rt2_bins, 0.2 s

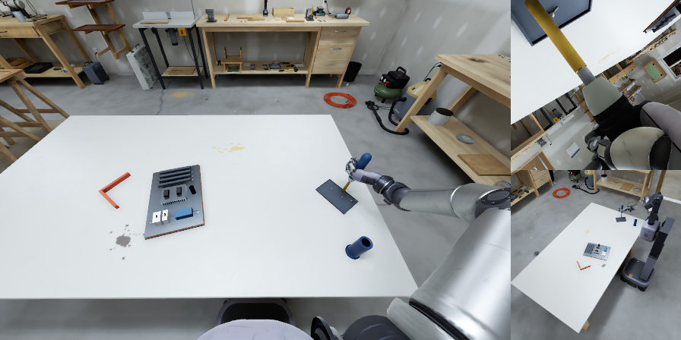R 587 -390 908, 99 -16 -7, 14 97 -17, 0, tips 14 55 98, 17 61 105, 4 32 101, -11 49 102. Base. Head 0 50. Camera 129 -3 1408, 65 0 -76, 0 -100 0

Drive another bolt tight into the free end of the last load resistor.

0 129 133 129 128 128 158 255 128 128 128 128 128 128 128 128 128 128 128 128 128 128 128 128 128
